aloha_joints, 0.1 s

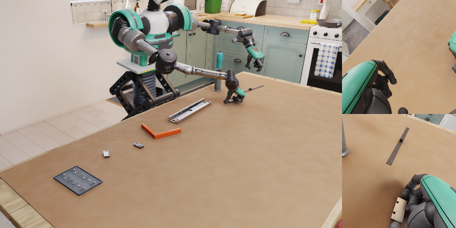R joints 71 -2 -79 44 100 -58 -39, 496 153 -3, -31 6 -95, 21 98 -1, 29, tips 16 17 107, 16 78 108, 6 43 74, -10 40 66, -21 39 60. L joints 39 76 -32 111 69 -57 16, 518 333 142, 0 0 -100, -97 25 0, 29, tips 16 -17 107, 16 -77 108, 7 -44 74, -10 -40 66, -21 -39 60. Torso joints 229. Base. Camera 1334 -1307 658, -60 69 -41, 75 66 1
[0.674, 1.323, -0.561, 1.929, 1.205, -1.002, 0.275, 0.30, 0.016, -0.017, 0.107, 0.016, -0.077, 0.108, 0.007, -0.044, 0.074, -0.010, -0.040, 0.066, -0.021, -0.039, 0.060, 1.234, -0.043, -1.378, 0.773, 1.754, -1.017, -0.684, 0.30, 0.016, 0.017, 0.107, 0.016, 0.078, 0.108, 0.006, 0.043, 0.074, -0.010, 0.040, 0.066, -0.021, 0.039, 0.060, 0.229, 0.000, 0.000, 0.000]

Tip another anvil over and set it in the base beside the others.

[0.675, 1.322, -0.561, 1.929, 1.204, -1.003, 0.275, 0.30, 0.016, -0.017, 0.107, 0.017, -0.077, 0.108, 0.006, -0.044, 0.074, -0.010, -0.040, 0.066, -0.021, -0.040, 0.060, 1.234, -0.038, -1.378, 0.782, 1.752, -1.016, -0.679, 0.30, 0.016, 0.017, 0.107, 0.016, 0.078, 0.108, 0.006, 0.043, 0.074, -0.010, 0.040, 0.066, -0.022, 0.039, 0.060, 0.229, 0.000, 0.000, 0.000]
